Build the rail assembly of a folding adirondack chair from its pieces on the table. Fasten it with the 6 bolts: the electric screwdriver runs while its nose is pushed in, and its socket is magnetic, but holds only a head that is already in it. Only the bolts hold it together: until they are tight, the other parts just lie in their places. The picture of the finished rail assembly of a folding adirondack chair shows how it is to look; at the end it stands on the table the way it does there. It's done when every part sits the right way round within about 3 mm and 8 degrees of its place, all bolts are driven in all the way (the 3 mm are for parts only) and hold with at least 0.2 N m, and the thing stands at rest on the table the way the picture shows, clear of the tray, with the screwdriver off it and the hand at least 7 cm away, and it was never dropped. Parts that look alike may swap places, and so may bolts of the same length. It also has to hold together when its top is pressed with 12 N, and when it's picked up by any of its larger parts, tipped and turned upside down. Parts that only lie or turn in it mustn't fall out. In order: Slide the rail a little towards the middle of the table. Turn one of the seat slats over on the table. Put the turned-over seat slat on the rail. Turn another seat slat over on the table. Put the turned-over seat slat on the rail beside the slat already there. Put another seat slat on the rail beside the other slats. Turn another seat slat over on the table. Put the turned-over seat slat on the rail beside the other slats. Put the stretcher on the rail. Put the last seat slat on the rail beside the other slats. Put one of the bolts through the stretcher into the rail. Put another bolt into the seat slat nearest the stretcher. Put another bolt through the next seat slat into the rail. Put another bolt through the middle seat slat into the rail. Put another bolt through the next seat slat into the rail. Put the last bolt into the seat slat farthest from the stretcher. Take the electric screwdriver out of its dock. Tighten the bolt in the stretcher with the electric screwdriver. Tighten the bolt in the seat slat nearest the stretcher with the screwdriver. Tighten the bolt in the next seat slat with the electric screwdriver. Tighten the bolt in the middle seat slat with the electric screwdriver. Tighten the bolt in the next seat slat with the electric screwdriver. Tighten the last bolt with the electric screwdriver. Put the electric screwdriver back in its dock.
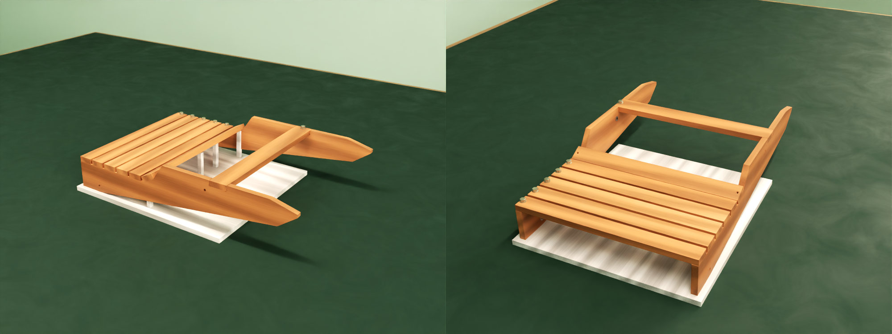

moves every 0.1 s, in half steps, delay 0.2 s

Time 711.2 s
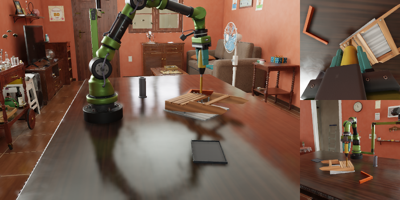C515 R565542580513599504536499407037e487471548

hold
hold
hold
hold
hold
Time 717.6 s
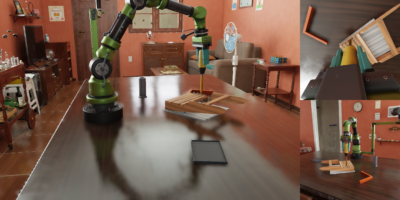C515 R566541580513599504536499407037e488472548

R507490502
R506494500
hold
hold
hold
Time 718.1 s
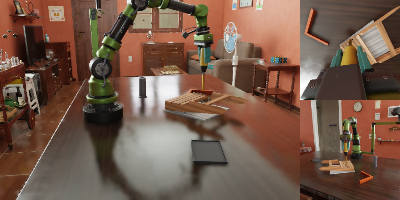C515 R567539580512599504536499407037e489472548

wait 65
R497500500
R496502501
R493506504
R490508504
R491510502
R496508501
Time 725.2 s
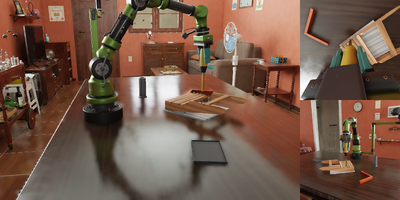C515 R566541581512599504536499407037e488472548

hold
R500502500
hold
hold
hold
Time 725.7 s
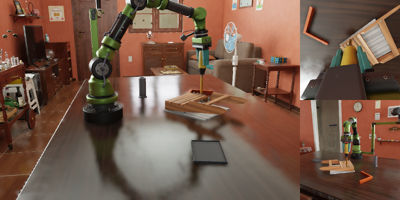C515 R566542581513599504536499407037e488472548

hold
hold
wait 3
R500502497
R499502496
R497502494
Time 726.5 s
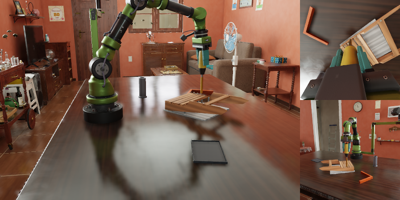C515 R566542581513599504536499407037e488472548

R496502496
R496502496
R496502496
R497502497
hold
